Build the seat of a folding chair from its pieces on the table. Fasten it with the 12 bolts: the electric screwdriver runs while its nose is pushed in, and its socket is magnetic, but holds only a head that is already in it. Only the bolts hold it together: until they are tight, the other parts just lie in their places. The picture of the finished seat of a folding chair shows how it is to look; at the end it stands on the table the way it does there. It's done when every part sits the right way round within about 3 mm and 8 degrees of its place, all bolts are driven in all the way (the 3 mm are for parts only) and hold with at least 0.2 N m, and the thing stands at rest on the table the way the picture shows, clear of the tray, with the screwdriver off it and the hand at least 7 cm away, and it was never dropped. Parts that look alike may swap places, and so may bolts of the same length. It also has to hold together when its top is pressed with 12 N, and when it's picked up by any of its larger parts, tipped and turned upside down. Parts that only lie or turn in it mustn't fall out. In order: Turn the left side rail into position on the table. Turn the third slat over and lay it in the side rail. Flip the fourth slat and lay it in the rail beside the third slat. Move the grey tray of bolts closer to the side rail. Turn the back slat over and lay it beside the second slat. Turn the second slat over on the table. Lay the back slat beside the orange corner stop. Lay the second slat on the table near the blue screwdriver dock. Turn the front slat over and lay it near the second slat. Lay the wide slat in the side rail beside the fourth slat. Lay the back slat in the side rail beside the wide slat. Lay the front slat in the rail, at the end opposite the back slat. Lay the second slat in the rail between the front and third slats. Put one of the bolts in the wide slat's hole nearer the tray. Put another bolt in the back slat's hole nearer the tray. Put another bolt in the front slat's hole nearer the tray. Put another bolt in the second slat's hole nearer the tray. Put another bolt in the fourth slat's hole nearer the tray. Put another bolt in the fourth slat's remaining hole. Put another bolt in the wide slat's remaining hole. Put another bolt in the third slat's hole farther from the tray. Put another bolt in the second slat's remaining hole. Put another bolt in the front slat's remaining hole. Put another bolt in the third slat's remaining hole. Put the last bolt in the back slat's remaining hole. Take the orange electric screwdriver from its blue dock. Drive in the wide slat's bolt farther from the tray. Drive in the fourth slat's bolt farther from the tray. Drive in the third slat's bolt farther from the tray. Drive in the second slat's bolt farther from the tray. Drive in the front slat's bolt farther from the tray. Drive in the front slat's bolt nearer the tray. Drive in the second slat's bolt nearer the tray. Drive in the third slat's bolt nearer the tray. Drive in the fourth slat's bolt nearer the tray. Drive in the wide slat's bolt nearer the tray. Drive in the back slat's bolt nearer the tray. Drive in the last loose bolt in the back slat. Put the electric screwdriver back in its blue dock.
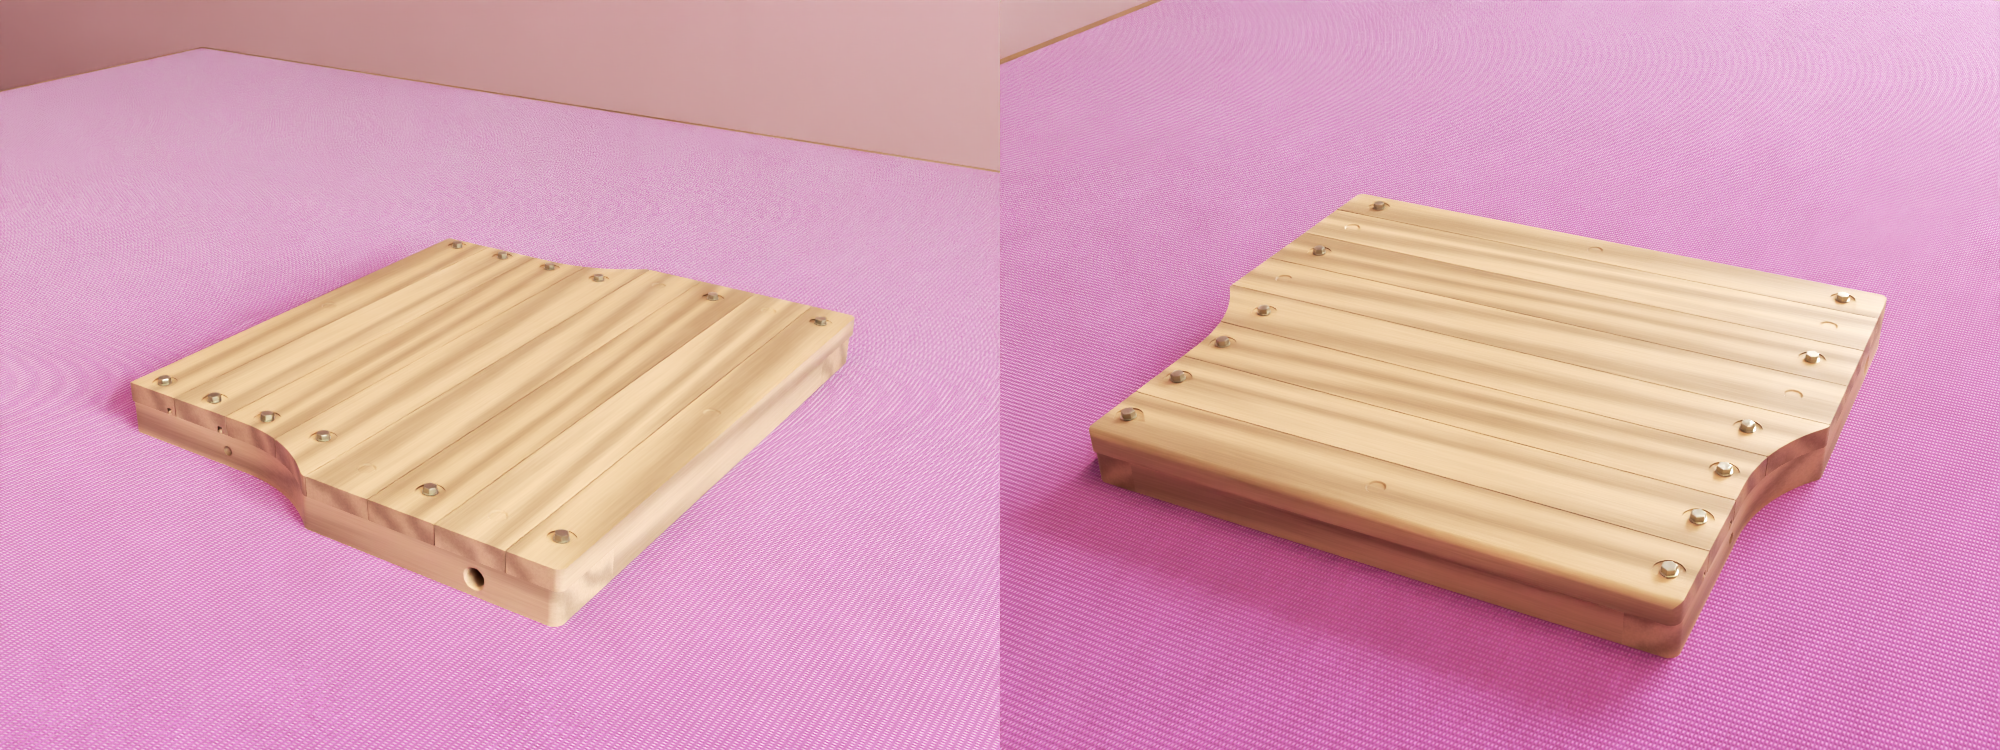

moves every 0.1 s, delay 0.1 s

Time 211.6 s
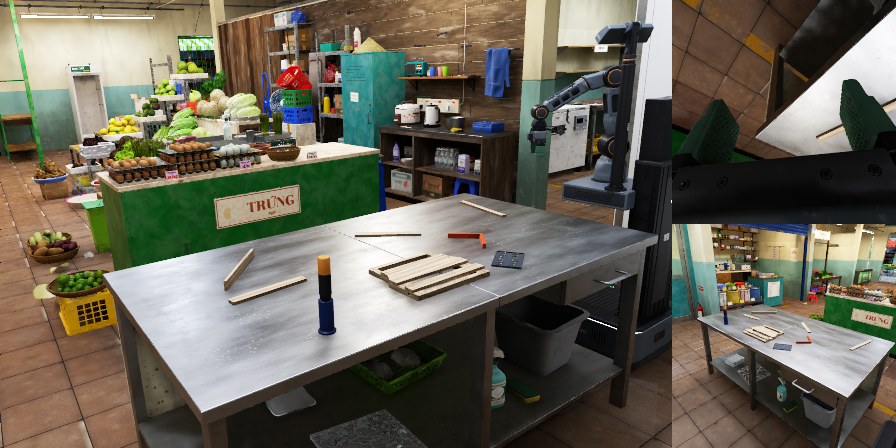C516 R733608891501600501487501401093e811520877

R500500499 B573499502
R500500499 B575499501
B575499502
R500500499 B575499502
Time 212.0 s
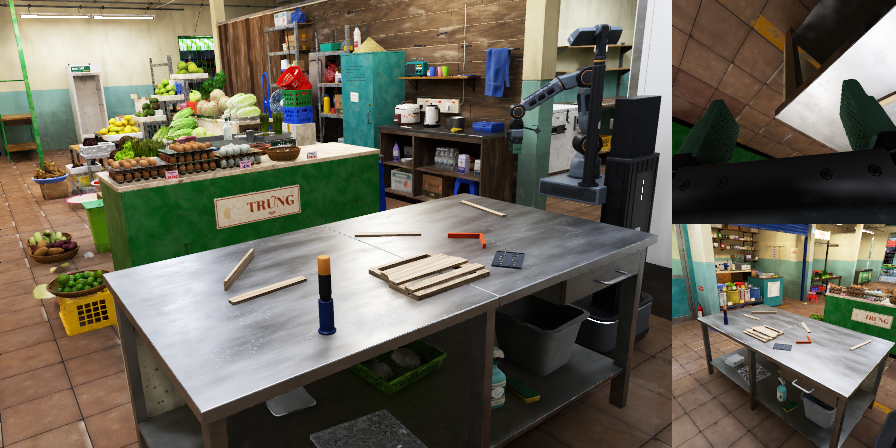C516 R715608917501600501488501401093e792520903

B573499503
R500500499 B571499503
B570500503
B568500503
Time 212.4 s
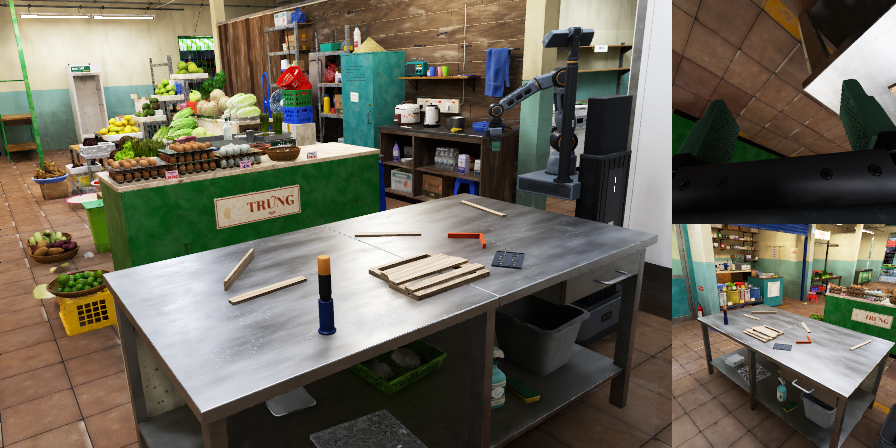C516 R697608942501600501488501401093e774520929

B565500501
R500499500 B563499500
B560499500
B556500502
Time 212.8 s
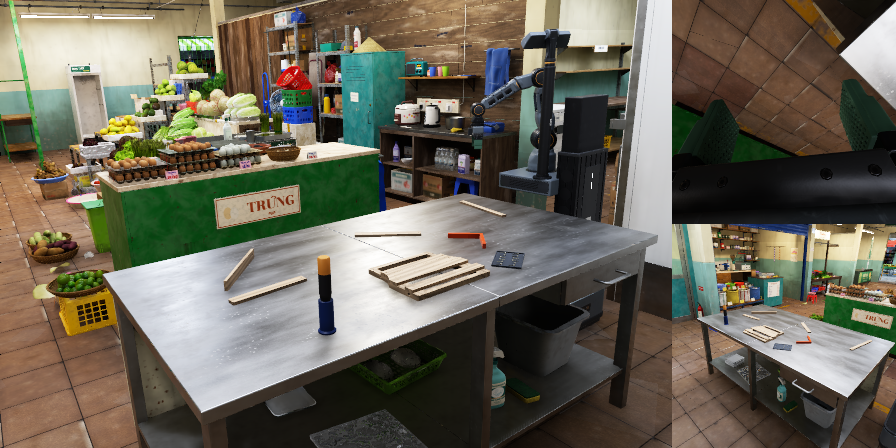C516 R680608966501600500488501401093e758520953

B551500503
B547500501
B543500500
B538500500
